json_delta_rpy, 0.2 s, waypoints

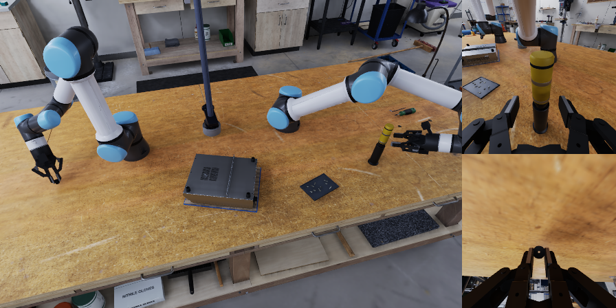R 190 -770 42, 52 19 -83, -34 94 0, 17. L 489 746 170, -68 -67 -30, -70 71 0, 62. Camera 1235 -184 999, -71 17 -69, 25 97 -2

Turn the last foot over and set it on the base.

{"right": {"position": {"x": -4.0, "y": -1.2, "z": -5.8}, "rotation": {"roll": 5.3, "pitch": -13.1, "yaw": -0.6}, "grip": 0.13}, "left": {"position": {"x": 0.0, "y": 0.0, "z": 0.2}, "rotation": {"roll": 0.1, "pitch": -0.1, "yaw": 0.0}}}
